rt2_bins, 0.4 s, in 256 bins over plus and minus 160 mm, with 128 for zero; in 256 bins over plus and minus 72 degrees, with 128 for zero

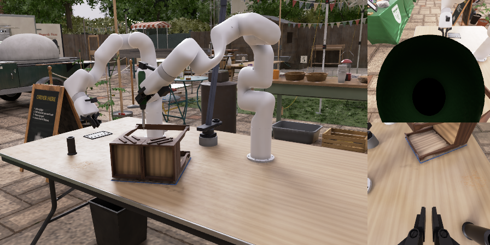R 383 -456 141, 0 66 -75, 100 -3 -3, 11. L 512 35 334, 1 -77 -63, -100 -1 -1, 29. Camera 1466 958 544, -77 -59 -23, -60 80 -3

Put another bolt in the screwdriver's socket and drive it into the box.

0 95 60 115 95 129 127 223 137 188 121 128 129 131 255
